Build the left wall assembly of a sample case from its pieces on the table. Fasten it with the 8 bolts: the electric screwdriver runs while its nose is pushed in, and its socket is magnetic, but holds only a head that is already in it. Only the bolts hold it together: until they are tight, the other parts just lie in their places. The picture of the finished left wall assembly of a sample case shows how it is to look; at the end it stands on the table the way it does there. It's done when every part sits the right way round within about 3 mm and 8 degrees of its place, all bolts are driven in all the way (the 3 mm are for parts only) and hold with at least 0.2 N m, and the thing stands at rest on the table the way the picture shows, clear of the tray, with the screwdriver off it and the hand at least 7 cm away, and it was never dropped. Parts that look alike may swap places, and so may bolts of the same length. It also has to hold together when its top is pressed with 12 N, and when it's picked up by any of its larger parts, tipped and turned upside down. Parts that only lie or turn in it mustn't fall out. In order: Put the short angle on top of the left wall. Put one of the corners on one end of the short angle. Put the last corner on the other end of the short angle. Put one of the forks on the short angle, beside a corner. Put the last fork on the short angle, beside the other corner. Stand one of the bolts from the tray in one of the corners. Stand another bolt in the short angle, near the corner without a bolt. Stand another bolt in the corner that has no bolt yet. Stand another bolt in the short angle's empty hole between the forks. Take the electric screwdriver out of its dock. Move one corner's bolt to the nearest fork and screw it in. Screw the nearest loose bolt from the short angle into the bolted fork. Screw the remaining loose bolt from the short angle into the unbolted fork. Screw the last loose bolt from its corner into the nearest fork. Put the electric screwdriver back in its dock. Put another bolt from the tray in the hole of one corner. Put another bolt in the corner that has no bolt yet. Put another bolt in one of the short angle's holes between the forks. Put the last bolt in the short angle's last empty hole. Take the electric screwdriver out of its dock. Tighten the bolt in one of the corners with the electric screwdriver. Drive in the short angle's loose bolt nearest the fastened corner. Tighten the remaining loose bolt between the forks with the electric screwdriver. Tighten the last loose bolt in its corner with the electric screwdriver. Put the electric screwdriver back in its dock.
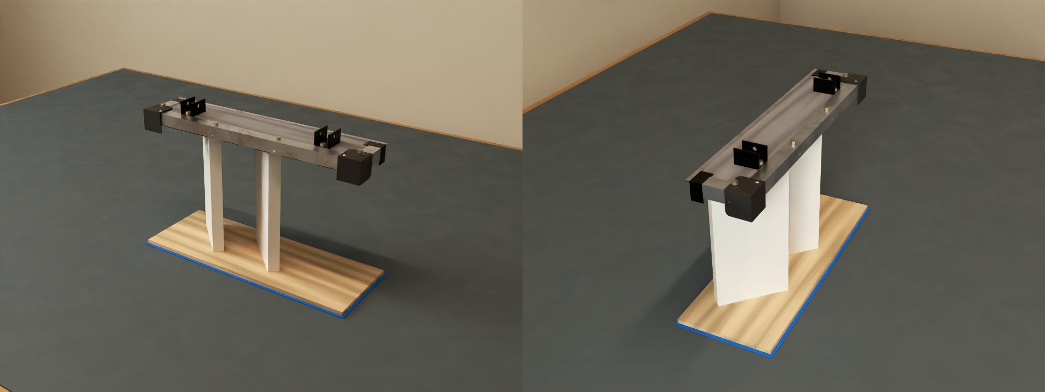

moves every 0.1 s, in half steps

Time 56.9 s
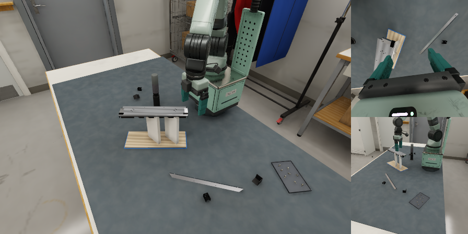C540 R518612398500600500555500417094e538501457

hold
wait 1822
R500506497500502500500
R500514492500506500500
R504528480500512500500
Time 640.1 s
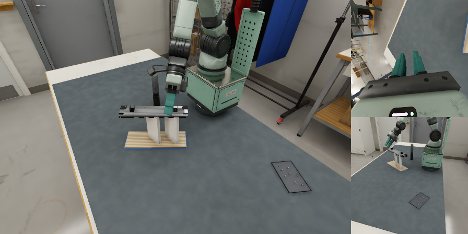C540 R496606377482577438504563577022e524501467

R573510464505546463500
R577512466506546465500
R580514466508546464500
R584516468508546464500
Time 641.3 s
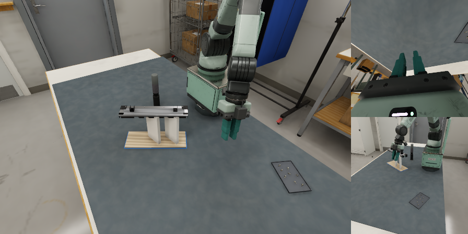C540 R550621364495596471596512524022e560509441

R598544498517550471500
R598550504518550473500
R599552508520550474500e551538467
R599554511521550476500
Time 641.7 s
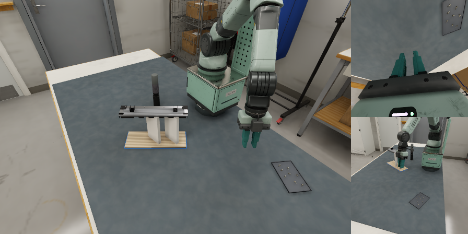C540 R570631364505599484599493488022e570517434

R603556512522550477500
R603562515525548480500
R595562519526546482500
R596568523529546482500
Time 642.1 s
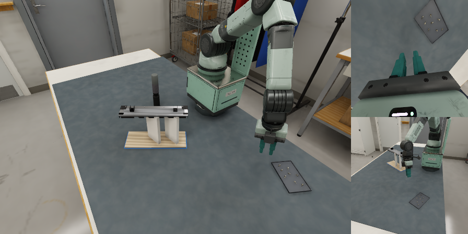C540 R590644368516599499587485453022e579527428

R594568523529546482500
R591570526529542485500
R589572530529540487500
R585570534529536490500
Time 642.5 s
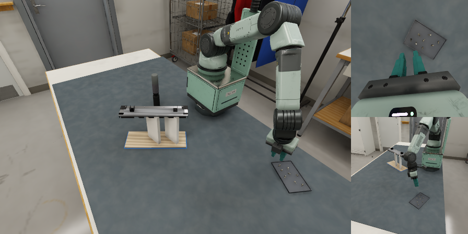C540 R609659374527595513567491427022e586540421

R576566534529534490500
R557556524523526493500e523556484
R537550515514518495500
R521540508506508497500
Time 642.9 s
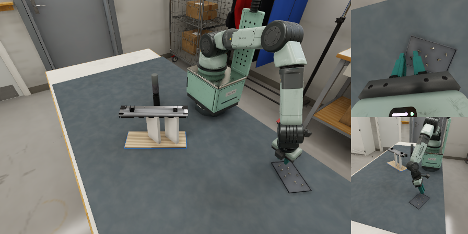C540 R620670379534592522554500416022e591552417

R507528502501504499500
R501518499
R499512499500500500500
R500506500
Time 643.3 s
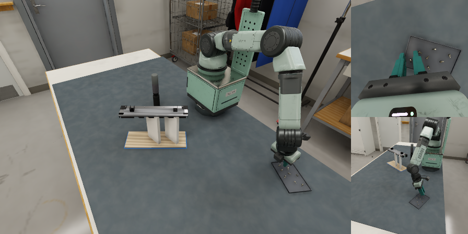C540 R620674379534591522553500415022e591556416

R500502500
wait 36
R500502500500502500491
R501508499500508500500
R503512497500510500500
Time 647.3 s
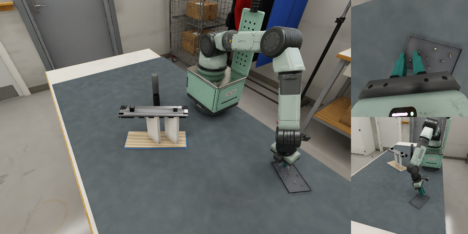C540 R621675379535591521550500414014e591556416

R501512499
R500508500
R500508500
R500508500
